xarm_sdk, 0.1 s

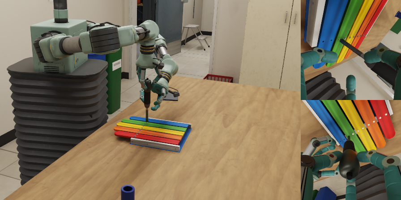R 447 -145 973, 0 9 -100, -96 -28 -2, 28, tips 0 -25 144, 18 10 144, -18 10 143. L 458 -82 858, -30 -75 -59, 70 -59 40, 50, tips 0 33 134, 29 -17 134, -29 -16 134. Base. Camera 621 -1565 1421, -10 94 -34, 99 12 2
right.set_servo_cartesian([446.9, -144.8, 973.4, -178.7, 5.0, -73.5])
right.set_gripper_position(168)
right.move_thumb(0.0, -24.9, 144.2)
right.move_index(18.2, 9.8, 143.5)
right.move_middle(-17.8, 10.4, 143.0)
left.set_servo_cartesian([458.4, -82.1, 858.4, 146.1, 44.4, 24.6])
left.set_gripper_position(297)
left.move_thumb(0.0, 32.7, 133.6)
left.move_index(28.5, -16.6, 133.7)
left.move_middle(-28.6, -16.3, 133.8)
base.move(0.0, 0.0, 0.0)

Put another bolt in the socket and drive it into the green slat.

right.set_servo_cartesian([445.3, -130.8, 973.1, -178.8, 2.8, -73.5])
right.set_gripper_position(79)
right.move_thumb(-1.0, -10.0, 137.4)
right.move_index(4.7, 0.9, 136.2)
right.move_middle(-2.2, -0.9, 133.1)
left.set_servo_cartesian([458.6, -82.0, 858.3, 146.1, 44.4, 24.6])
left.set_gripper_position(296)
left.move_thumb(0.0, 32.6, 133.6)
left.move_index(28.4, -16.1, 133.5)
left.move_middle(-28.5, -16.1, 133.6)
base.move(0.0, -0.2, 0.0)
